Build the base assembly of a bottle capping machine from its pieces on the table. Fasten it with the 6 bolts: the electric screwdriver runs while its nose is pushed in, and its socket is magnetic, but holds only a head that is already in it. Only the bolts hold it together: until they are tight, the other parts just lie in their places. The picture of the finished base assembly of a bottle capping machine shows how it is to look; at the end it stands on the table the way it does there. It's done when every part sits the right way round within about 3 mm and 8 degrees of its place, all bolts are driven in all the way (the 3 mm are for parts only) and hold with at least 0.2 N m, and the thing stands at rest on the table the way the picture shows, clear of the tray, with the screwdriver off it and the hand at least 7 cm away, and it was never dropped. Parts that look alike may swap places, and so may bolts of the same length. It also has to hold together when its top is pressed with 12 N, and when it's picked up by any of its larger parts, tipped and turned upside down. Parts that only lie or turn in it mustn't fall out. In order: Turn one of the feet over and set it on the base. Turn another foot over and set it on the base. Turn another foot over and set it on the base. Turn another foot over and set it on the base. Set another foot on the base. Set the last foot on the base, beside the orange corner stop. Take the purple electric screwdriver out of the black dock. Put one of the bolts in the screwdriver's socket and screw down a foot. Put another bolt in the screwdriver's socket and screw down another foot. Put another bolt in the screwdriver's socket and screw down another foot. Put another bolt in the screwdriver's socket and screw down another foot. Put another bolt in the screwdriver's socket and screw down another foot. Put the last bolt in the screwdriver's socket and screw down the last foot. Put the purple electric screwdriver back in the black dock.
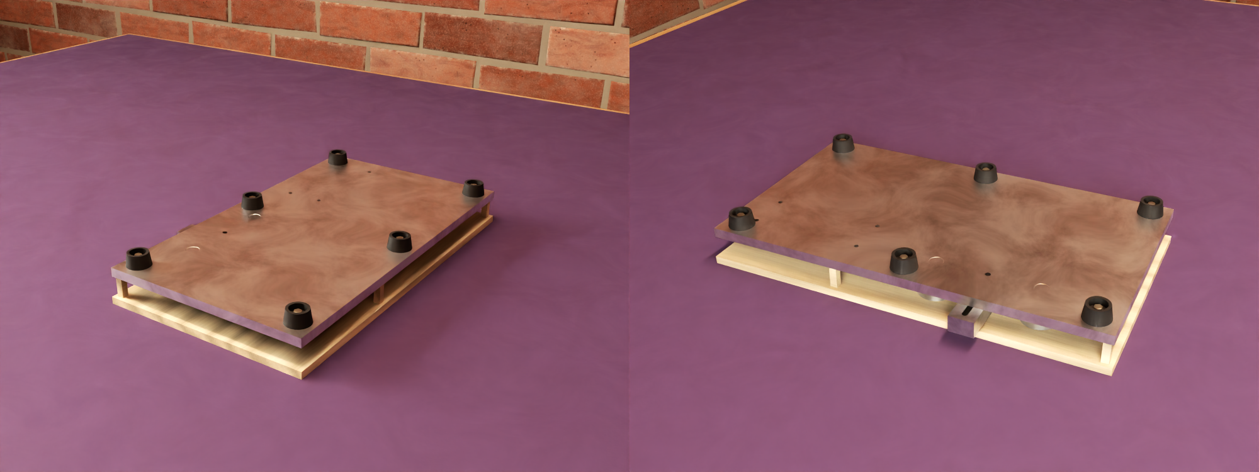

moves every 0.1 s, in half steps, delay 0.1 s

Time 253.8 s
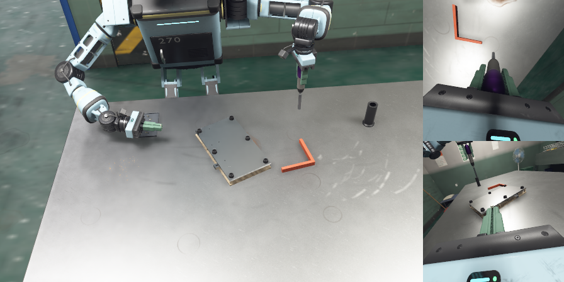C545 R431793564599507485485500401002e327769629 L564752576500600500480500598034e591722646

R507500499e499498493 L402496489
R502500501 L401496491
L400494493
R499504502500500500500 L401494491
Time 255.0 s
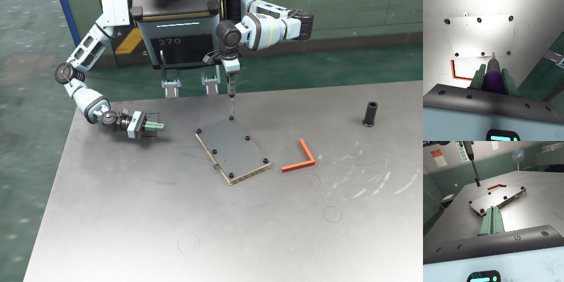C545 R432793564599507485485500401002e328770628 L498750570500600500480500598034e566713608

R500500500 L401496491e425484454
L401496491
L403496492
L406500494
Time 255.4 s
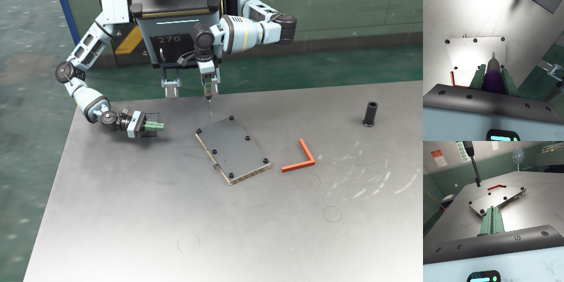C545 R432792564599507485485500401002e329768628 L479748568500600500480500598034e549710597

L405494491
L404496490
L404496490
L408496490
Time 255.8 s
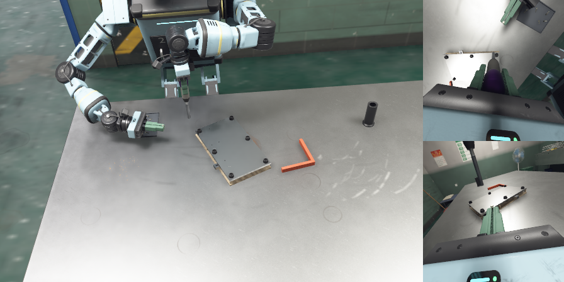C545 R432793564599507485485500401002e329769628 L458749566500600500480500598034e530709591

L412494492
L422494493
L442496494
L466498496
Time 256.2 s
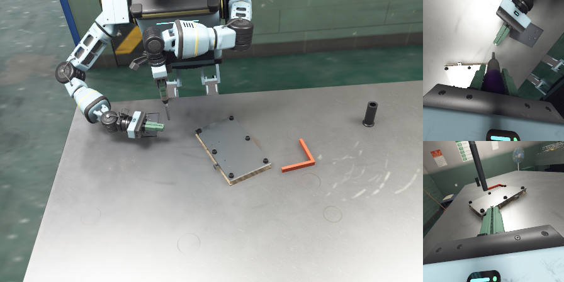C545 R432793564599507485485500401002e329769628 L438748564500600500480500598034e510707589

L486498497
hold
hold
hold
hold
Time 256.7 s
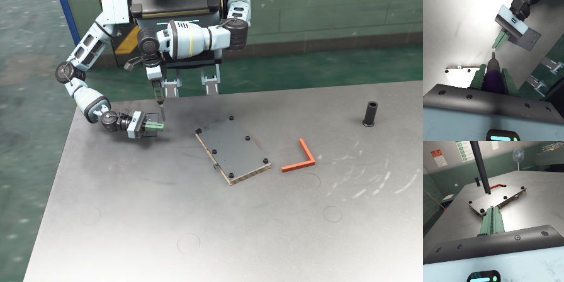C545 R432793564599507485485500401002e329769628 L434748564500600500480500598034e506707589

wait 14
L497500501
L493508501
L488514501
L487518500
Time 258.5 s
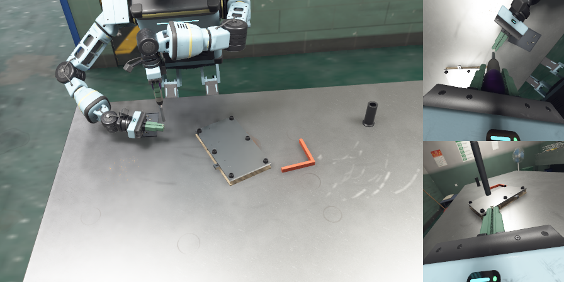C545 R432793564599507485485500401002e329769628 L433749564500600500480500598034e505708589

L489518499
L496516500
L499512502
L500508500
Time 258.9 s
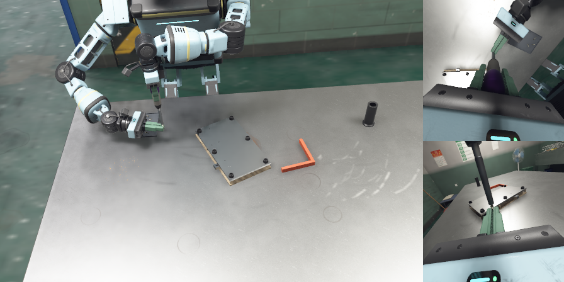C545 R432793564599507485485500401002e329769628 L431753564500600500480500598034e503710589

L500508500
L499514502
L498514499
L498510499
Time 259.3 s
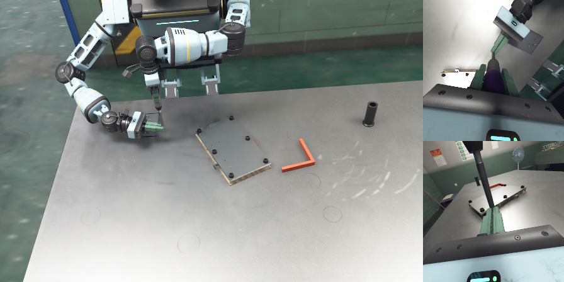C545 R432793564599508485485500401002e329769628 L431756564500600500480500598034e503711589

hold
L500504500
L502504501
L499504502
L499502502
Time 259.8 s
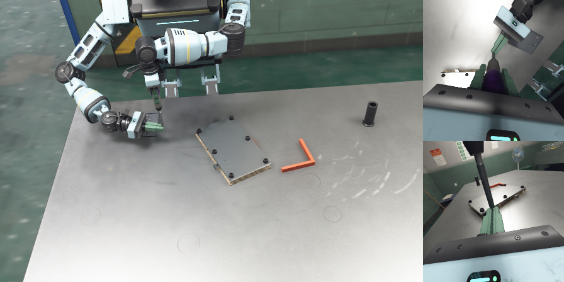C545 R432793564599508485485500401002e329768628 L431756564500600500480500598034e503711589

L497498501
L500496500
L500498500
hold
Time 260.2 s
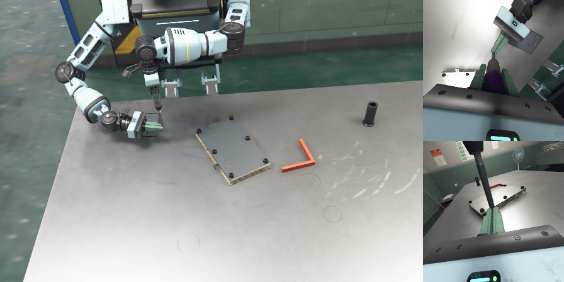C545 R432793564599508485485500401002e329768628 L431755564500600500480500598034e503711589

hold
hold
R500500500500500500514
R500500500500500500512 L499498502
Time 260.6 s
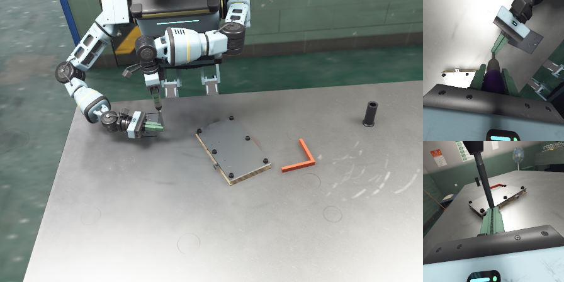C545 R432793564599508485485500401002e329769628 L431755564500600500480500598034e503711589

L500496500
hold
L500496500
hold
L500494500
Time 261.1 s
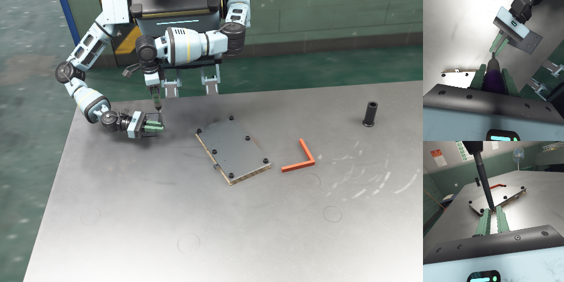C545 R432793564599507485485500401014e329769628 L431755564500600500480500598034e503711589

L500486500
L500478500
L500474500
L500476500
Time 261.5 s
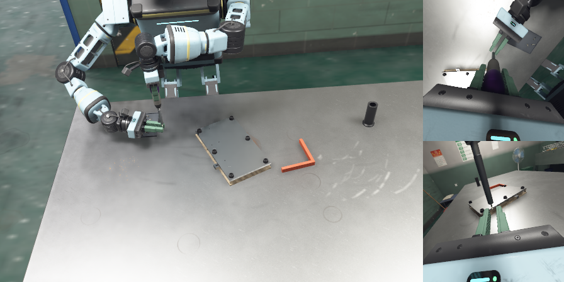C545 R432793564599507485485500401014e329769628 L431752564500600500480500598034e503709589

L502486501
L502494501
hold
hold
hold
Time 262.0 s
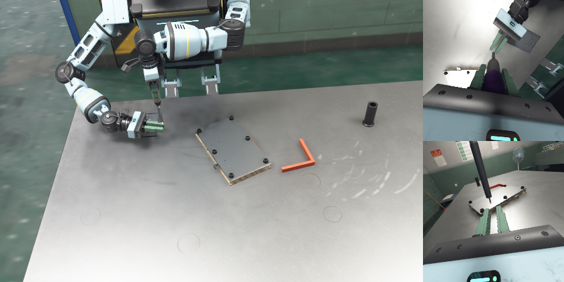C545 R432793564599508485485500401014e329769628 L431749564500600500480500598034e503708589

hold
hold
hold
hold
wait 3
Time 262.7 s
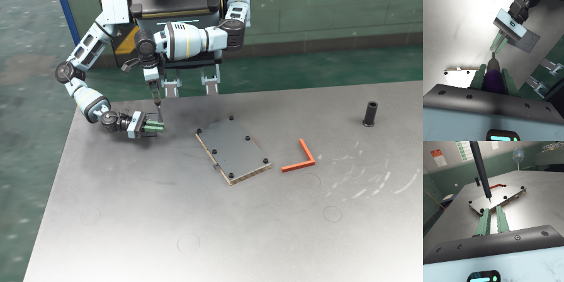C545 R432793564599508485485500401014e329769628 L431749564500600500480500598034e503708589

hold
hold
hold
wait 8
R492498503
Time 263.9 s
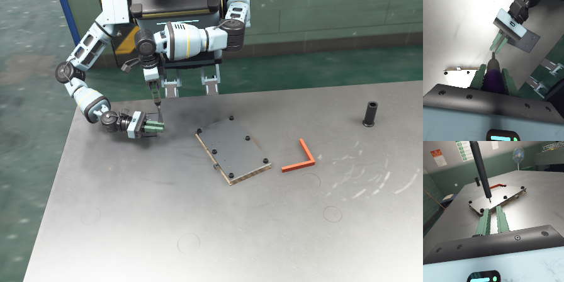C545 R432793564599508485485500401014e329769628 L431749564500600500480500598034e503708589

R480498503500500500495
R467500507500500504500
R455502513502500510500 L504500502
R455508517505500525500 L520506506
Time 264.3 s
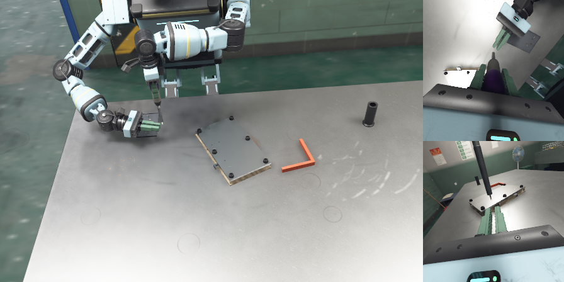C545 R426793565598510485485500401008e326767630 L431749564500600500480500598034e503708589

R467514519506498544500 L539512512
R480516517511500553500 L552516516
R485516515514504550500 L559518517
R488514514516506547500 L560520518
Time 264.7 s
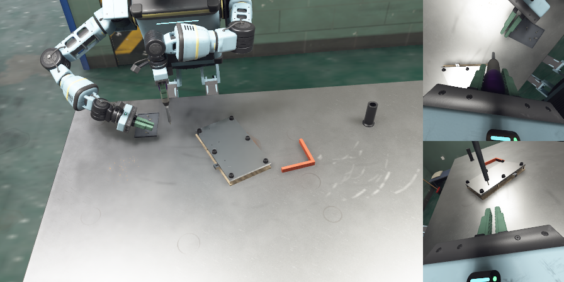C545 R420795568592537487485501401008e318752628 L438752566499600499480500598034e512710588

R488512514522512541500e502426462 L559520517
R489512512526518536500 L557520516
R489512512530522534500 L557518516
R490512515532528533500e514458469 L559522517
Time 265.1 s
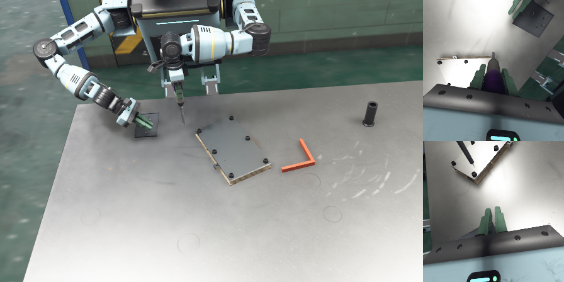C545 R417798572572568488473512405008e318736621 L453757570499600499480500598034e526713589

R489510517533536531500 L560524518
R489510517536544530500 L555526515
R488512519539550529500 L543526513
R487512520536556530500 L528524510
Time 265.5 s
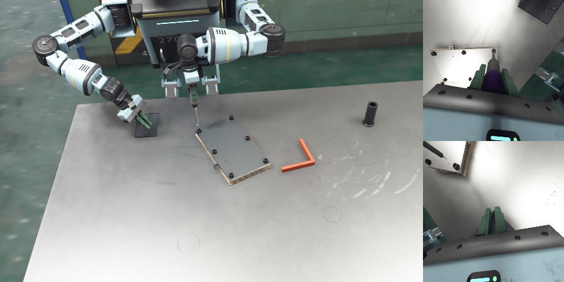C545 R415801575551586490442525422008e321729614 L466763574499600500480500598034e539717592

R487510520532560530500e528484467 L517516507
R487508520527562530500 L508508502
R489508521524562531500 L502502501
R488508523521564529500 L500500500
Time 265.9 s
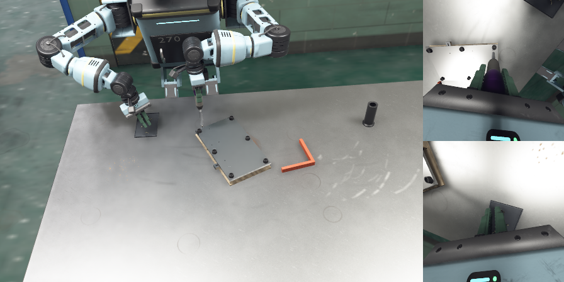C545 R412803580526596493410522463008e327726608 L469767575500600500480500598034e544719594

R486508522517566527500e533494472
R489508521513568523500
R492506520510570519500
R491508522507572513500e513506489
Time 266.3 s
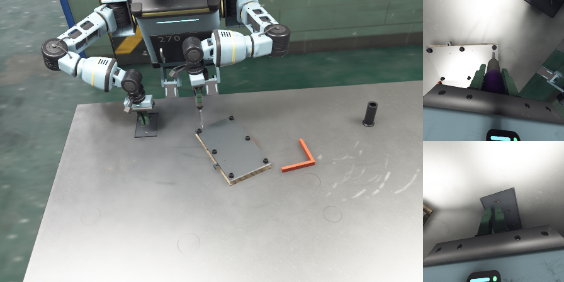C545 R409804584505600497401505514008e334725602 L469767575500600500480500598034e544719594

R492506520503572506500
R493506521503572504500
R496506520502574501500
R496508520500572500500e492512507
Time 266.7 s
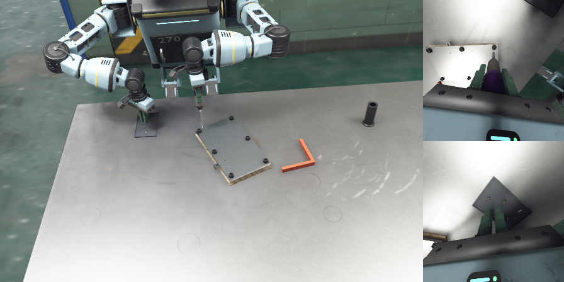C545 R408806589499600499419500559008e335728601 L469767575500600500480500598034e544719594

R494510520500568500500
R494514520500556500500
R495522518500538500500
R497526514500522500500
